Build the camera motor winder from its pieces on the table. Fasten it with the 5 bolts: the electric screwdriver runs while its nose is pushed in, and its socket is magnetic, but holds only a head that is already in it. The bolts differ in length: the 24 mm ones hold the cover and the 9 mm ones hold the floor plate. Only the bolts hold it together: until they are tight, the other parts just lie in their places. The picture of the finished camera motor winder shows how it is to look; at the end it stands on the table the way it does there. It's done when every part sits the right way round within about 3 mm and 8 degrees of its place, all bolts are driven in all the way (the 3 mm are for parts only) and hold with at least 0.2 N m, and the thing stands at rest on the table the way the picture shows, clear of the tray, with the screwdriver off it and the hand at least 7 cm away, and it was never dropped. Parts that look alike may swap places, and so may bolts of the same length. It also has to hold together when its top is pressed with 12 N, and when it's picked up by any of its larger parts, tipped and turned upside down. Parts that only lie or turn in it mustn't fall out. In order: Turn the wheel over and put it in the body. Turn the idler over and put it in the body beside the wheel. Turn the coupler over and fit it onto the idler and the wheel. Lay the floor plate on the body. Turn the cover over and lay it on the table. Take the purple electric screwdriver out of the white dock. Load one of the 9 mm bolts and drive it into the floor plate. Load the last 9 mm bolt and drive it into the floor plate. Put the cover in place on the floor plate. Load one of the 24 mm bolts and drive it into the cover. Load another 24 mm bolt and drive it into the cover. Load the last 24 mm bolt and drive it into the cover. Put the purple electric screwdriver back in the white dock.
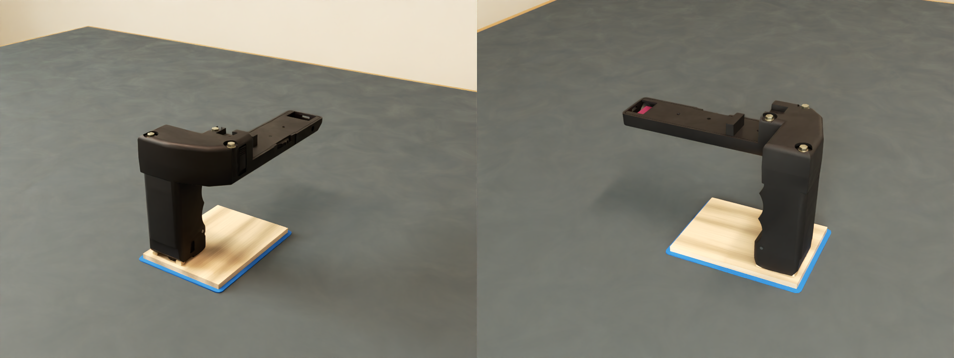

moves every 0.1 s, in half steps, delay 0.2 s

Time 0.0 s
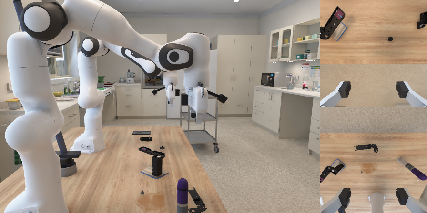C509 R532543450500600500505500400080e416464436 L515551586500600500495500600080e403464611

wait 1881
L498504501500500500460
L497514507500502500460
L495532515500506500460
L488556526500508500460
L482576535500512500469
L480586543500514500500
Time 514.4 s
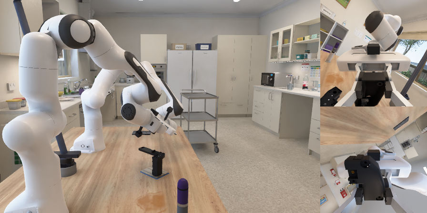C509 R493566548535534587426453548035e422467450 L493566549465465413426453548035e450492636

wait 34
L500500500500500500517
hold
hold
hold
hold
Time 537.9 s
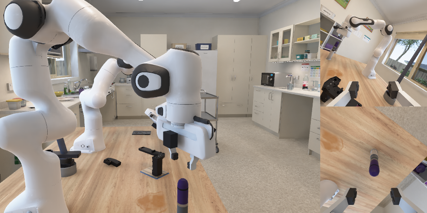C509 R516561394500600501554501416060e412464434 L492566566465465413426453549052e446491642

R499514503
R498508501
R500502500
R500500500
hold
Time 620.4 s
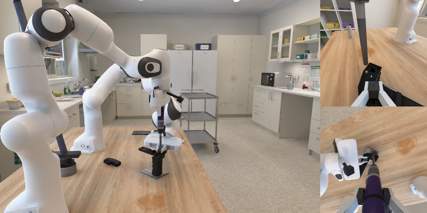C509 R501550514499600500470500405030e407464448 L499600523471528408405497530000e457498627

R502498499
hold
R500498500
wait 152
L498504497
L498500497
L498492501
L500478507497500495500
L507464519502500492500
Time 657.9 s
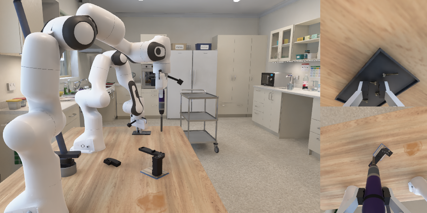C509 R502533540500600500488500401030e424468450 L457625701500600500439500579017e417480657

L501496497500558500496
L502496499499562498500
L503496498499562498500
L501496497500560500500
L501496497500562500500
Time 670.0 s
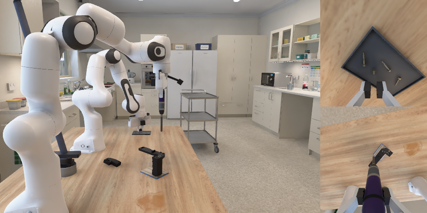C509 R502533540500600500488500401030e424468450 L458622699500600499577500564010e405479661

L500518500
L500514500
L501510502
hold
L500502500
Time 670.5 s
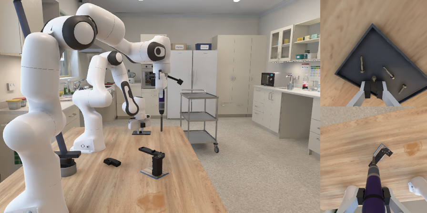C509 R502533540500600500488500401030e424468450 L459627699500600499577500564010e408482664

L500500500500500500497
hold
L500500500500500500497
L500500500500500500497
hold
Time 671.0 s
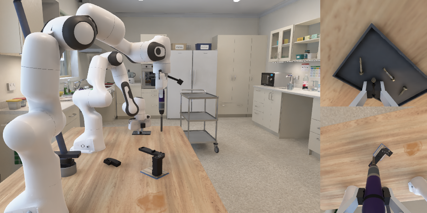C509 R502533540500600500488500401030e424468450 L459627699500600499577500564003e408483665

hold
hold
hold
hold
hold
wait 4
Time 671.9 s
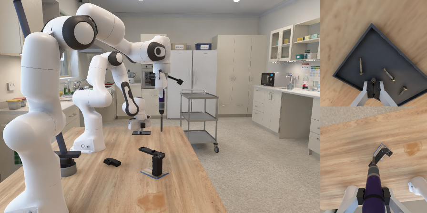C509 R502533540500600500488500401030e424468450 L459627699500600499577500564002e408483665

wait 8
L500498500
L500490500497494502500
L499476498492484502500
L501460494483474503500
L505450485477466505500
L511452465476462507500
L519462439476460510500
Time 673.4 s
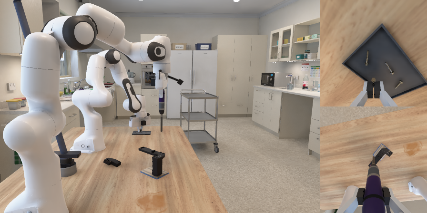C509 R502533540499600500488500401030e424468450 L459621698499600491566508574002e405480663

L525472414475460513500e503482470
L528478401473460514500
L529482395474462516500
L529486395474462518500
L530484397475462520500
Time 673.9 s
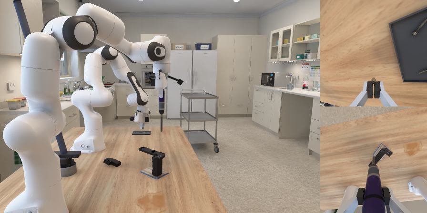C509 R502533540499600500488500401030e424468450 L465613678496595468533531589002e404474654

L529484395475464520500
L530484397476464522500
L532484398475466525500e514504501
L532486396476466526500
L533486393476468529500
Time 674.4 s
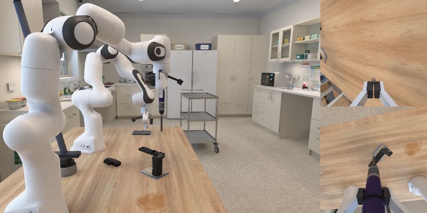C509 R502533540500600500488500401030e424468450 L473608650493584447493553584002e408472648

L533484393476468529500
L532482396476470529500
L532482396477472531500e522516517
L530482397476472534500
L530480397477474535500
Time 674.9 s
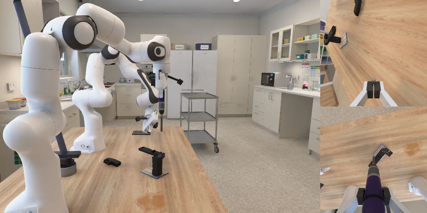C509 R502533540500600500488500401030e424468450 L481604623491569428454561564002e413474649

L532480398478476537500
L532482396478478537500
L531482394476478538500e542536526
L532482396477480540500
L532482396477482540500
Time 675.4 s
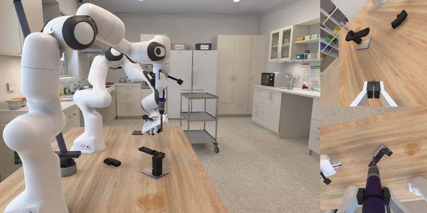C509 R502533540500600500488500401030e424468450 L490599595489549414422550538002e422479653

L533482393478484541500
L530482392478486541500
L528480393478488541500e557552505
L528482396480490540500
L523484404483492534500
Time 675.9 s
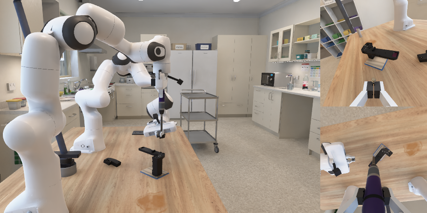C509 R502533540500600500488500401030e424468450 L498593567488526404404521518002e435490656

L515486413487494524500
L505490429494496513500
L497492441499498506500
L497494457
L498496473500500500500
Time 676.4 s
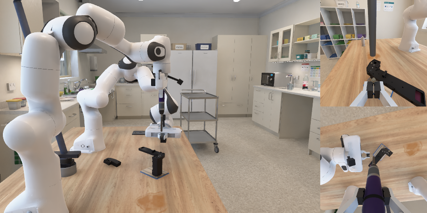C509 R502533540500600500488500401030e424468450 L502589544488512401401500512002e447500653

hold
hold
hold
hold
hold
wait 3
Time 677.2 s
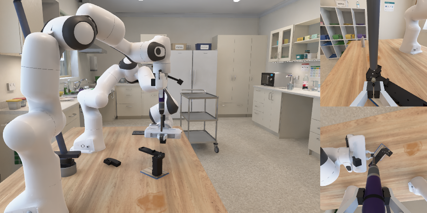C509 R502533540500600500488500401030e424468450 L502588539488512401401500512002e449500651

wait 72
L500500500500500500509
L500498500
L500494500
L500490500
L502484499500500500509e493494504
L502480499
L500480500
L500482500
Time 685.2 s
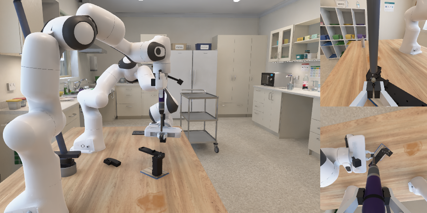C509 R502533540500600500488500401030e424468450 L502586539488512401401500512002e448499651

L501484502
L500488500
L500490500
L499490498500500500509
L499490498
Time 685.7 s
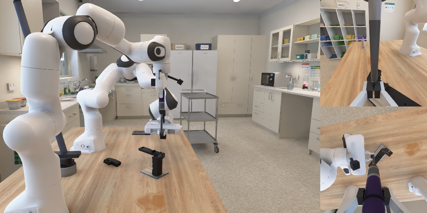C509 R502533540500600500488500401030e424468450 L502582539488512402401500512003e446496651

L497490499
L500490500
L500490500
L500492500
R500506500502500499500 L500494500497500499500
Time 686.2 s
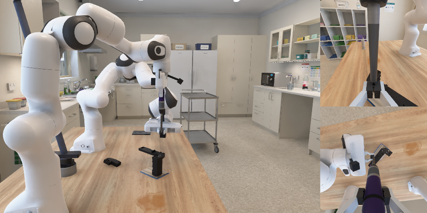C509 R502532540499600499488499401030e424468450 L502580539488513402401499512003e445495651

L502496499
hold
L498496501
L498498501
L500496500500500500500
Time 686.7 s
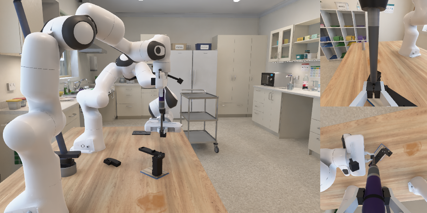C509 R502532540500600500488500401030e424468450 L502579539488512401401500512003e445495651

L499498498
hold
L499502498
L500504500
L500504500
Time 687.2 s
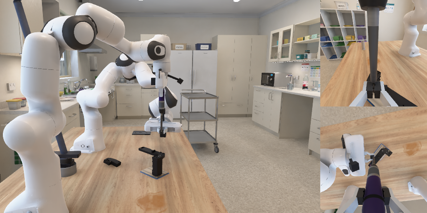C509 R502532540499600500488499401030e424468450 L502579539488512401401500512003e444495651

L500502500
L499502498
hold
hold
hold
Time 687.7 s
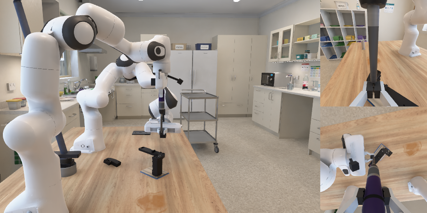C509 R502533540500600499488499401030e424468450 L502581539488512401401500512003e445495651

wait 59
L502500499500500500514
L502500499500500500511
hold
hold
L499500503
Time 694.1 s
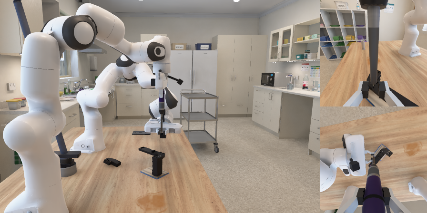C509 R502533540500600500488500401030e424468450 L502581539488512401401500512017e445496651

R499496494 L501502506
R499498487 L500508507
R497500480 L494516509503500501500
R497510476 L483526506507500500495
R495522477 L470534497511500498500
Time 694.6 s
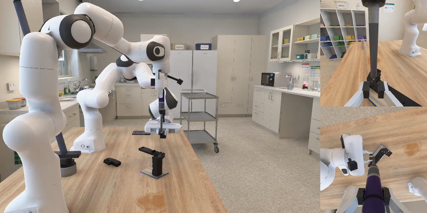C509 R502533538500600500488500401030e422467450 L502582540488512402401500512014e445496651

R496536479 L462538488512500497495
R496544479 L458538481515500498497
R496550479 L464536480513500499500
R496550479 L472532477509500499500
R499546479 L485526479504500500500
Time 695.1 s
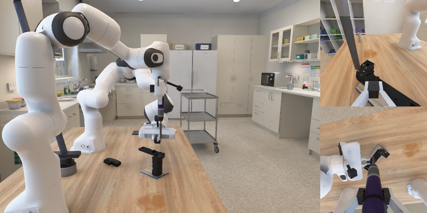C509 R501542532500600500488500401030e418466449 L493591538488522403401500512000e446495649

R499540484 L490522480
R499532491 L497518488503500501500
R498520497 L500514493
R499508498 L501508497
R500502500 L500506500
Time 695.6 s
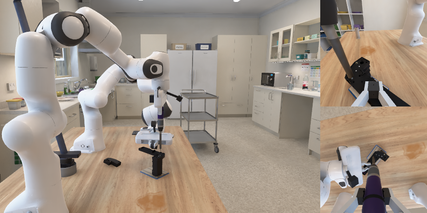C509 R501553528500600500488500401030e418466449 L490597534488526404401500512000e450499647

L500506500
hold
L500504500
hold
hold
hold
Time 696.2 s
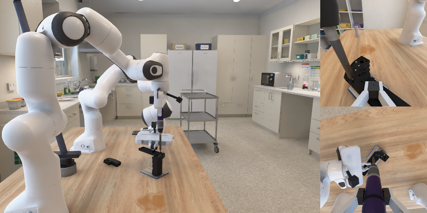C509 R501554528500600500488500401030e419466449 L490598533488527405401498512000e451499645

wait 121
R500500500
R500504500
R501508502
R501508502
R500506500
R500504500
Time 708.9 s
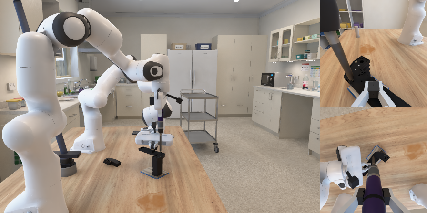C509 R501555529500600500488500401030e419466449 L490598533488527405401498512000e451499645

hold
R500502500
R500502500
R500504500
hold
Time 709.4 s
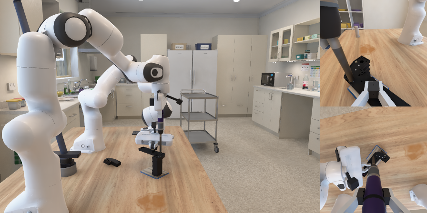C509 R501556529500600500488500401030e420466449 L490598533488527405401498512000e451499645

hold
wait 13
R500502500
R500506500
R500506500
R499508498
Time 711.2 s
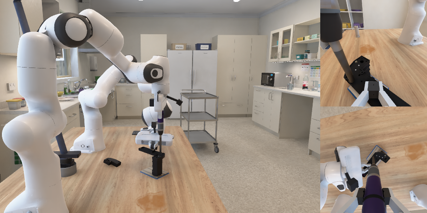C509 R501557529500600500488500401030e421467449 L490598533488527405401498512000e451499645

R499510498
hold
hold
R500508500
R500510500
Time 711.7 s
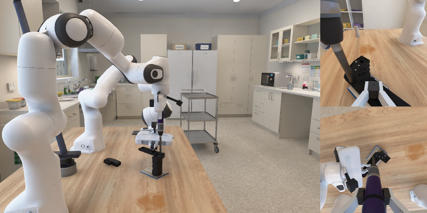C509 R501558529500600500488500401030e421467449 L490598533488527405401498512000e451499645

hold
R499510498
hold
hold
hold
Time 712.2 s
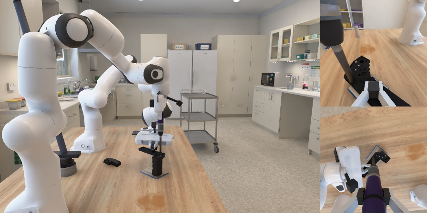C509 R501558529500600500488500401030e421467449 L490598533488527405401498512000e451499645

R499510498
hold
hold
hold
hold
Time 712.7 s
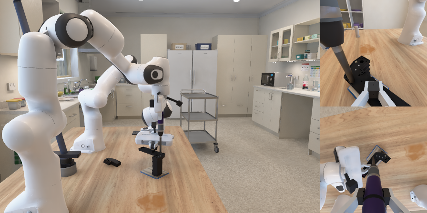C509 R501558529500600500488500401030e421467449 L490598533488527405401498512000e451499645

R500510500
hold
hold
hold
R499510498
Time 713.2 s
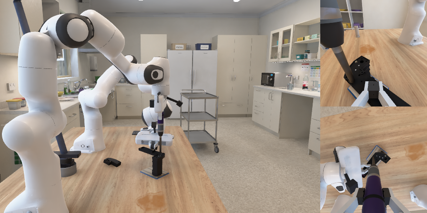C509 R501558529500600500488500401030e422467449 L490598533488527405401498512000e451499645

hold
hold
hold
hold
hold
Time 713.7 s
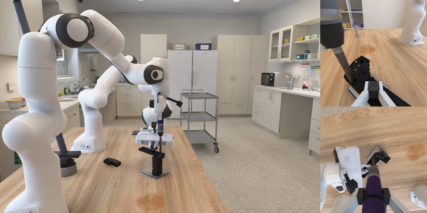C509 R501559529500600500488500401030e422467449 L490598533488527405401498512000e451499645

hold
hold
Re495500508
R499510498
hold
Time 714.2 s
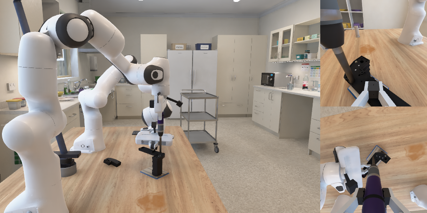C509 R501559529500600500488500401030e422467449 L490598533488527405401498512000e451499645

R499510498
R500510500
hold
hold
R499512498
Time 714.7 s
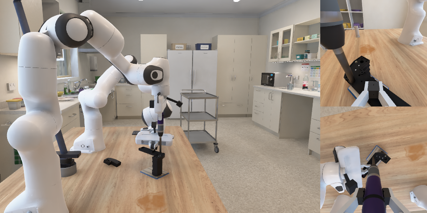C509 R501559529500600500488500401030e421467449 L490598533488527405401498512000e451499645

hold
R499510498
hold
hold
hold
hold
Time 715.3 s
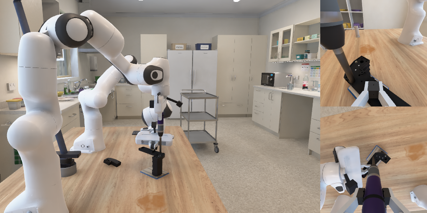C509 R501559529500600500488500401030e421467449 L490598533488527405401498512000e451499645

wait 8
R500508500
R500504500
R499498498
R499492498
R499484498
R500474500
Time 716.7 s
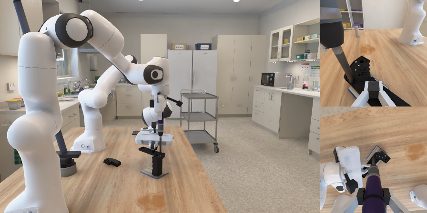C509 R501558529500600500488500401030e421467449 L490598533488527405401498512000e451499645

R501466502
R501470502
R500474500
R500480500
hold
